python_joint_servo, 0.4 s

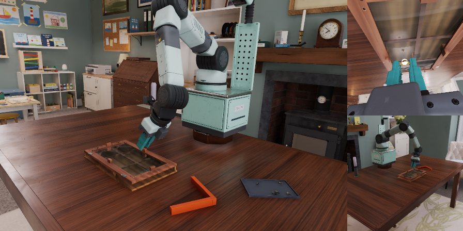R joints -5 58 23 105 -69 58 -19, 447 21 86, 6 -56 -83, 99 10 0, 18. Camera 949 649 395, -70 -67 -25, -70 71 3
arm.servo_j([-0.086, 1.007, 0.394, 1.826, -1.200, 1.014, -0.326])
arm.gripper.move(0.018)

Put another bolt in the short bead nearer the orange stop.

arm.servo_j([-0.053, 0.947, 0.526, 1.957, -1.194, 0.802, -0.361])
